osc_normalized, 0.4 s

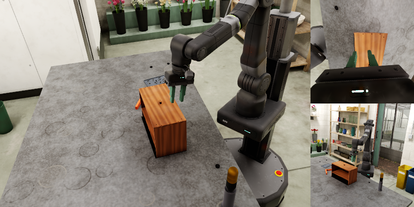R 493 -126 254, 18 -2 -98, 89 -42 17, 32. Base. Camera 1143 447 867, -55 -60 -59, -69 72 -8

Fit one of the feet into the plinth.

[0.025, 0.532, -0.189, 0.013, -0.011, 0.167, 0.41, 0.000, 0.000, 0.000]
